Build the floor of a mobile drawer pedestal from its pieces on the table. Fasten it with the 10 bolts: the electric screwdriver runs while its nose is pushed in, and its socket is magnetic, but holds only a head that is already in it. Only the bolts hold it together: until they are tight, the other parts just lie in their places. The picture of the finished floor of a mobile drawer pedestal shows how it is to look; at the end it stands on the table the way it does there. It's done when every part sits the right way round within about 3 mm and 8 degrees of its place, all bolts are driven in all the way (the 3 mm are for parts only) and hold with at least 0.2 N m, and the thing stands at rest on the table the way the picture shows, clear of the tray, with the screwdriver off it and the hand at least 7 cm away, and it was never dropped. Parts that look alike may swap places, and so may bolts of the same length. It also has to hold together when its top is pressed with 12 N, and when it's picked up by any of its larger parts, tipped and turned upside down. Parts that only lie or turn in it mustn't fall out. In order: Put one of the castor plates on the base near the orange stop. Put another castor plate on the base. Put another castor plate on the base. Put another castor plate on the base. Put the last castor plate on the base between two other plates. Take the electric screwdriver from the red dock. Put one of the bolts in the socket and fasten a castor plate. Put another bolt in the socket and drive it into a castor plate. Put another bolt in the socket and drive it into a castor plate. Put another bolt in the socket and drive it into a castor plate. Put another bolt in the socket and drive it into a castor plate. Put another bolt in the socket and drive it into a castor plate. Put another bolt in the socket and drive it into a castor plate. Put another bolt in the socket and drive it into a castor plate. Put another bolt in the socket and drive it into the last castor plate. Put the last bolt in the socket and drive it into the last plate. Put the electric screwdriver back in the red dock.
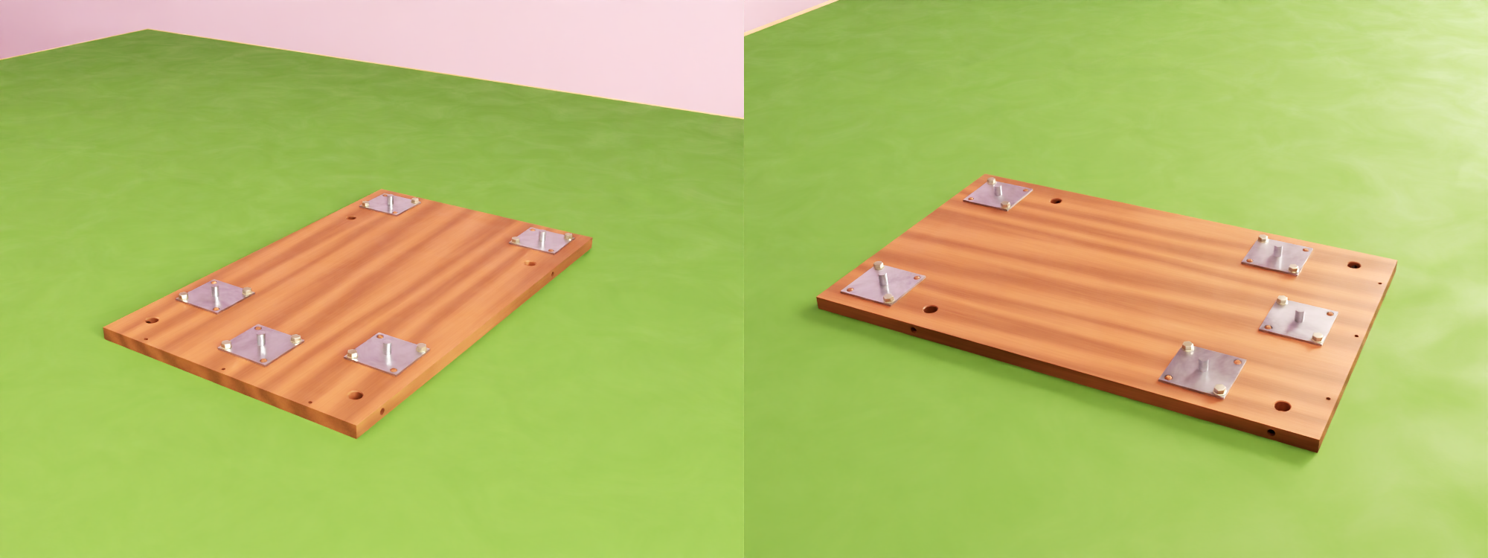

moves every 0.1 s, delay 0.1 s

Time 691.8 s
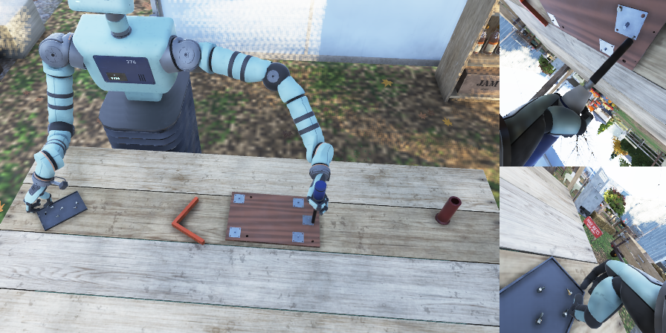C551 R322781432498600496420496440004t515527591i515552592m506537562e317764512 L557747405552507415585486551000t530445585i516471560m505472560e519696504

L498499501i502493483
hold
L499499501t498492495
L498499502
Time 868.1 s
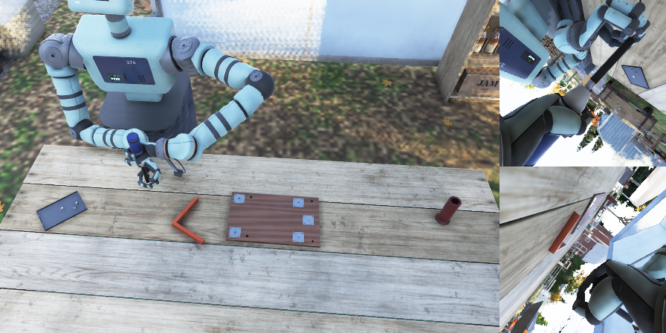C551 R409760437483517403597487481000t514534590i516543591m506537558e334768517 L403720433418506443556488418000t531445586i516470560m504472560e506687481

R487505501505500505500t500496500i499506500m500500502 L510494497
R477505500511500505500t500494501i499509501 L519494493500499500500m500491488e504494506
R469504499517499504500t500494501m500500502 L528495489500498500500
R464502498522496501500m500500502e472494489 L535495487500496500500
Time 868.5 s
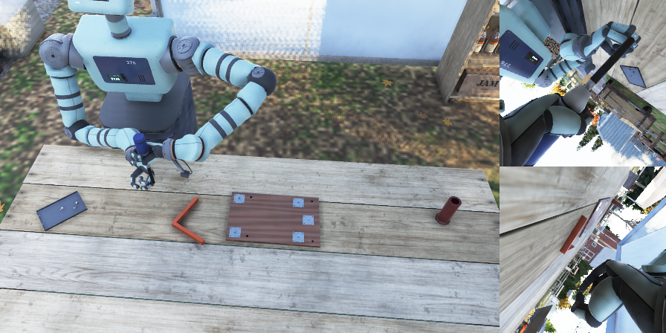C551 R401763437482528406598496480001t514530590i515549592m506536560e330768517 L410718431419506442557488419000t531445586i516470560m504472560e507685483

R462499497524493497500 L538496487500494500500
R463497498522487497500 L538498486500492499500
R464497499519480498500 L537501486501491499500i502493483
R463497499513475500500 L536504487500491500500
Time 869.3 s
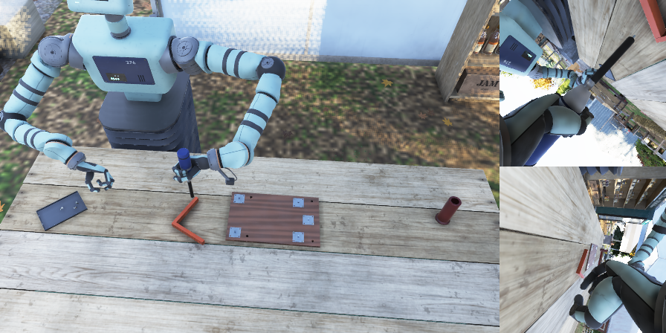C551 R370765436530566431592498539005t514527591i515552592m506536562e284741502 L444723417435506425574488434000t531445586i517470560m504472560e515684496

R464498493505472502500 L534516488500490500500
R470500494510476506500 L533515488501491499500e500505498
R476503495514481512500 L534515488501491499500
R481507496518487517500 L534515489500492500500m500491488
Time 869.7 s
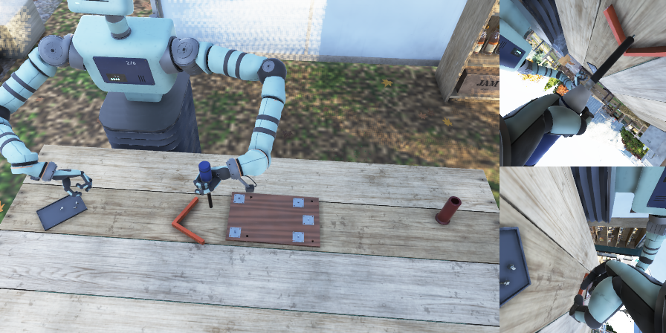C551 R357765434548575455571497570005t514527591i515552592m506536562e278728497 L460731410446506416583488445000t531445586i517470560m505472560e516687497

R485511496520493521500 L532515491500494500500i501493484
R486514497520497524500 L526516493
R486516498520499524500 L519515496m499491488
R486519498518500522500 L510513498500499499500
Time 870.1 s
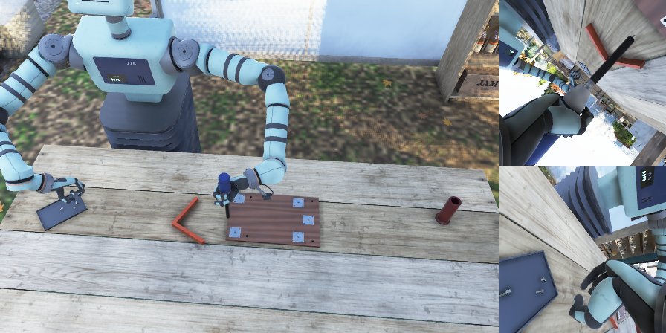C551 R349772433525596485564495576005t514527591i515552592m506536562e285719483 L474739406451506413586488451000t531445586i517470560m505472560e515692495

R486521498514500518500 L503511499
R489518500509500512500 L500508500
R494513501504500507500 L500504502
R497506501 L500500502
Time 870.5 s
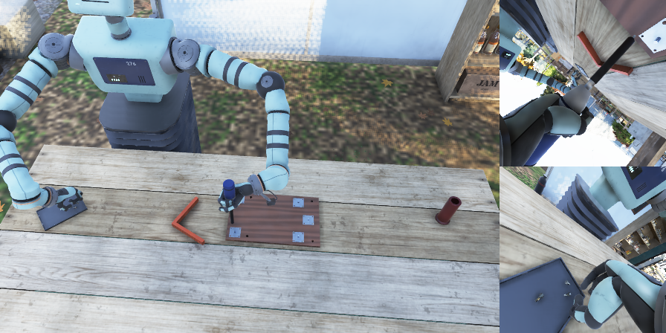C551 R344780433503600504565495576005t514527591i515552592m506536562e297717475 L476744405452506413587487452000t531445586i517470560m504472560e514696493

L499498502
L498498502501500500500
hold
hold
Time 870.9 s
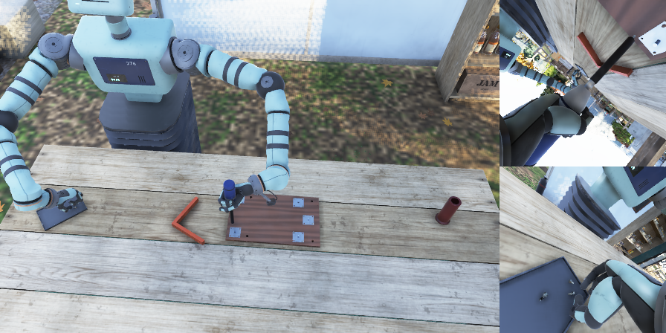C551 R343781433502600504565496576005t514527591i515552592m506536562e298717475 L476745405452506412587488452000t531445586i517470560m504472560e514696493

L499497501
hold
Li501493483
hold
Lm500491488
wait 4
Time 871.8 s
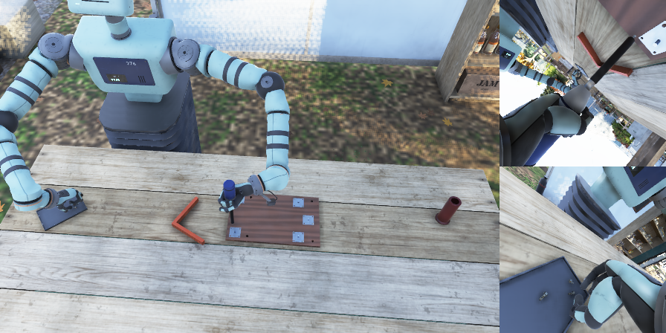C551 R343781433501600504565496576005t514527591i515552592m506536562e298717475 L476745405452506412587488452000t531445586i517470560m504472560e514696493

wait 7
Lm501491488
hold
hold
hold
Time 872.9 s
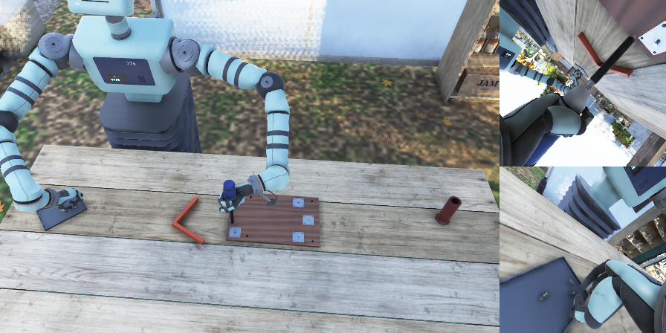C551 R343781433501600504565496576005t514527591i515552592m506536562e298717475 L476745405452506412587488452000t531445586i517470560m505472560e514696493

hold
Li500493484m500491488
hold
Lm499491488
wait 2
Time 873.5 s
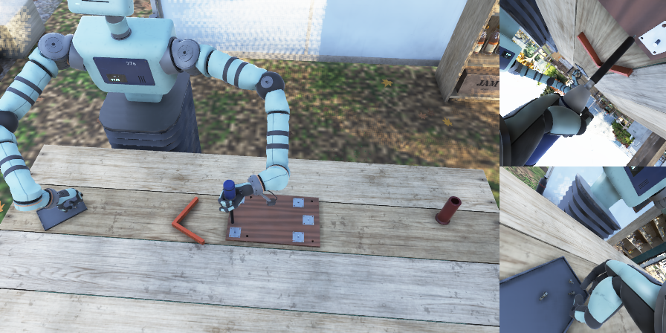C551 R343781433501600504565496576005t514527591i515552592m506536562e298717475 L476745405452506412587488452000t531445586i516470560m505472560e514696493

hold
Li501493484
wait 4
L499498500
L498500497i502493483
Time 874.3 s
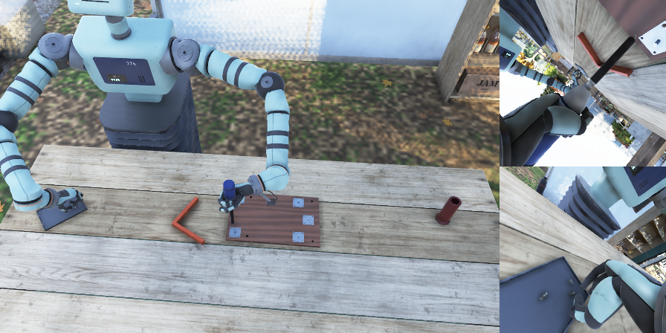C551 R343781433501600504565496576005t514527591i515552592m506536562e298717475 L476745405452506412587488452000t530445586i516470560m504472560e514696493

L496501495
L497501495m501491488
L497501498
L499500500
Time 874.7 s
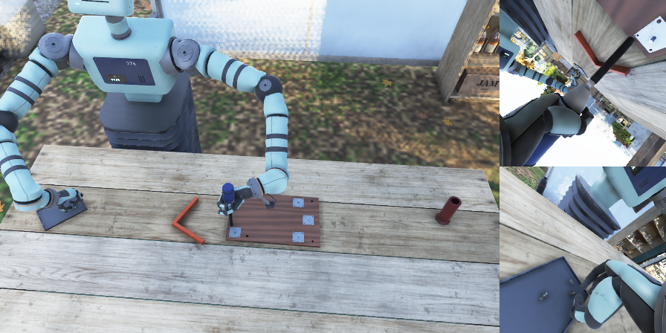C551 R343781433501600504565496576005t514527591i515552592m506536562e298717475 L475746403452506413587488451000t531445586i517470560m505472560e513698491

hold
L499499502
L499500502
L498501501
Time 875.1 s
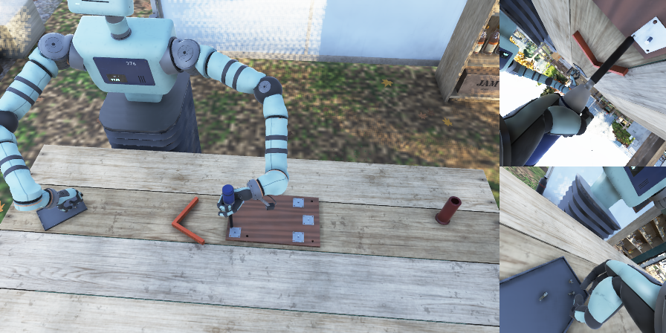C551 R343781433501600504565496576005t514527591i515552592m506536562e298717475 L475747402452506413587488452000t531445586i517470560m505472560e513699490

L498502501m499491488
Li501493484
hold
hold
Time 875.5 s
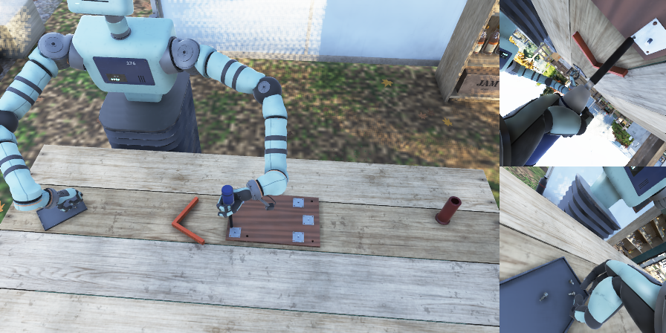C551 R343781433502600504565496576005t514527591i515552592m506536562e298717475 L475748402452507413587488451000t531445586i517470560m504472560e512699490

hold
hold
hold
hold
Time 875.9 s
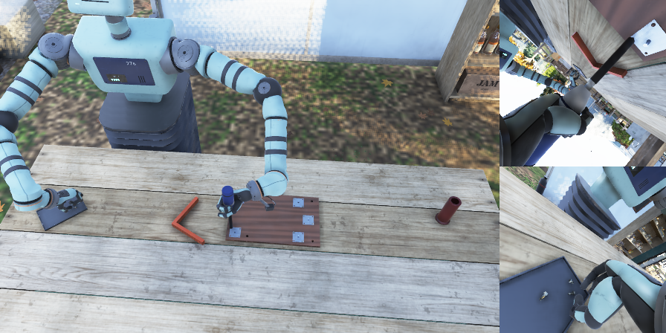C551 R343781433501600504565496576005t514527591i515552592m506536562e298717475 L475748402452506413587488451000t531445586i516470560m504472560e512700490

hold
hold
L499496501
L499495501
L498495501m501491488
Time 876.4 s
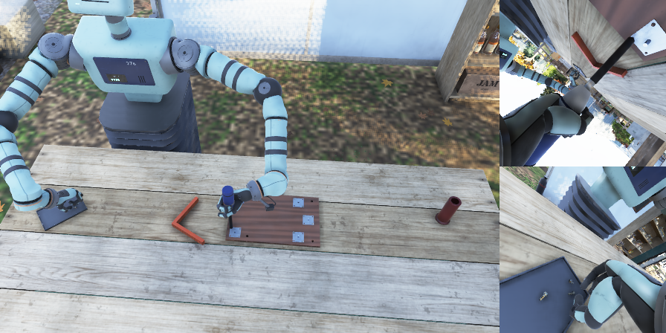C551 R343781433501600504565496576005t514527591i515552592m506536562e298717475 L475748402452506412587488452000t531445586i517470560m504472560e512700490

L498496500
L498497500
L498498500
L498499501
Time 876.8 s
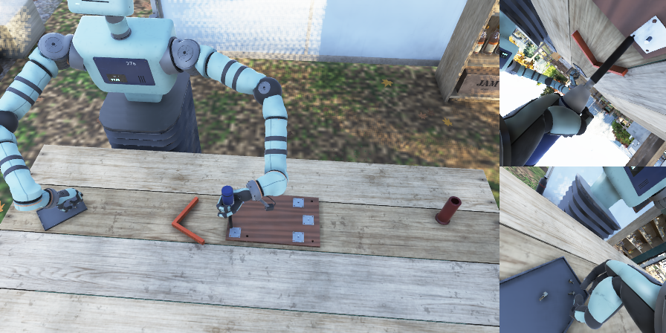C551 R343781433501600504565496576005t514527591i515552592m506536562e298717475 L475748402452506413587488452000t531445586i517470560m505472560e512699490

L499499502
hold
L500498502m499491488
hold
hold
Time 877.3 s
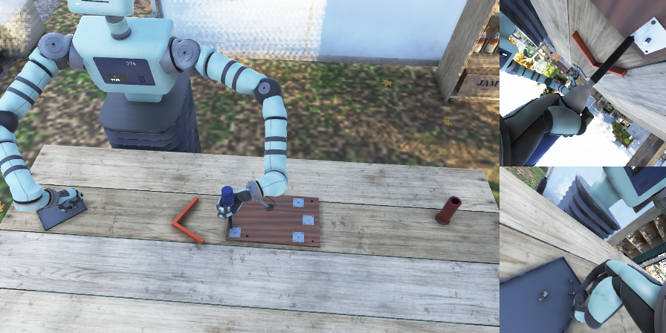C551 R343781433501600504565496576005t514527591i515552592m506536562e298717475 L475748402452506413587488452000t531445586i517470560m505472560e512700490

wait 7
L499498501
L499499501m500491488
L499500501
L499501501
L499502501
L499502501
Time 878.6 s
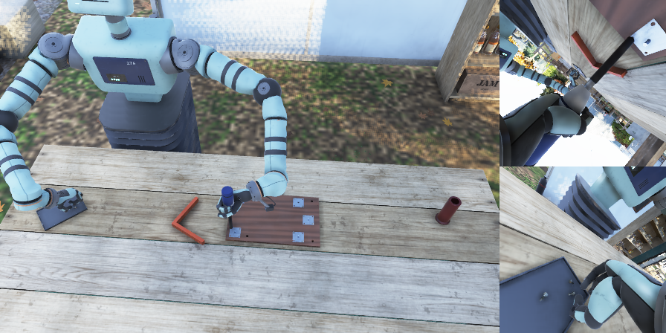C551 R343781433502600504565496576005t514527591i515552592m506536562e298717475 L475749402452507413587488452000t531445586i517470560m504472560e512700490

L499502501
hold
hold
hold
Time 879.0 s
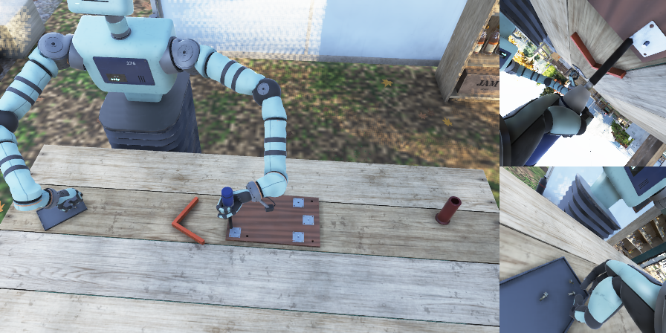C551 R343781433502600504565496576005t514527591i515552592m506536562e298717475 L475749402452507413587488452000t531445586i516470560m504472560e512700489

hold
Li501493483
Lm501491488
L499501502
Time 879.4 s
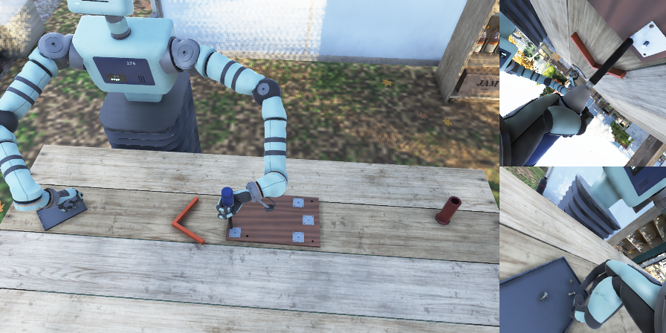C551 R343781433502600504565496576005t514527591i515552592m506536562e298717475 L475749402452507413587488452000t531445586i516470560m504472560e512700489

hold
hold
hold
L499501502
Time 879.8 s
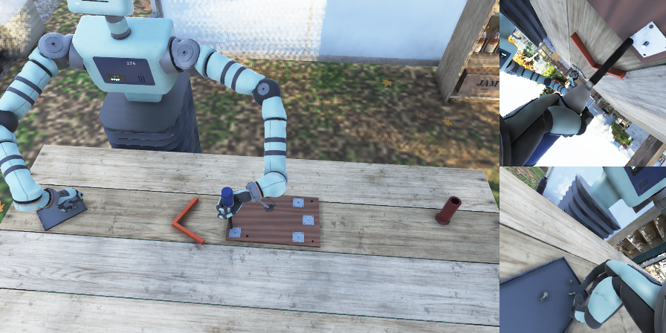C551 R343781433502600504565496576005t514527591i515552592m506536562e298717475 L475749402452507413587488452000t531445586i516470560m505472560e512701489

Lm500491488
hold
hold
L499501501
